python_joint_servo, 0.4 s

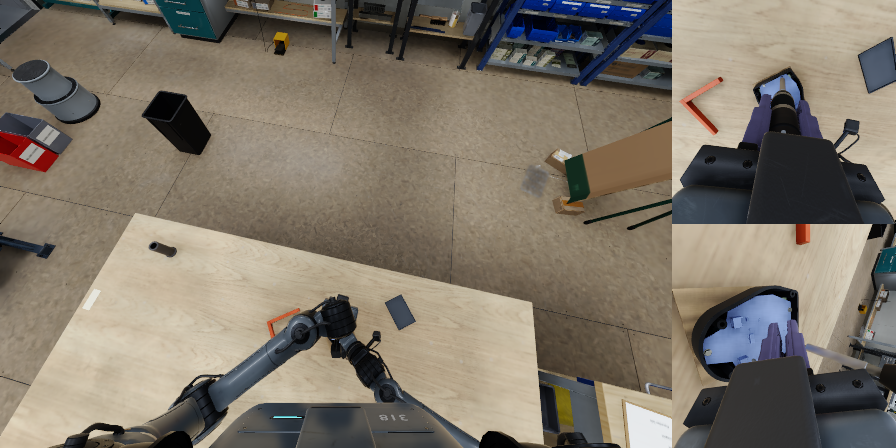R joints -28 23 -54 96 19 -13 -85, 167 0 67, 54 47 -70, 59 38 71, 10. L joints -8 13 -53 119 -18 -99 57, 224 -12 216, 11 -3 -99, -27 -96 0, 31. Torso joints 622. Base. Head 0 69. Camera 216 0 970, 36 0 -93, 0 -100 0
right.servo_j([-0.495, 0.402, -0.951, 1.669, 0.334, -0.235, -1.489])
right.gripper.move(0.010)
left.servo_j([-0.135, 0.225, -0.928, 2.069, -0.319, -1.722, 0.990])
left.gripper.move(0.031)
torso.move(0.622)
base.move(0.000, 0.000, 0.000)
head.move(0.001, 1.200)

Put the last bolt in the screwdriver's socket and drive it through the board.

right.servo_j([-0.483, 0.391, -0.950, 1.632, 0.326, -0.215, -1.479])
left.servo_j([-0.127, 0.234, -0.938, 2.046, -0.318, -1.697, 1.002])
left.gripper.move(0.000)
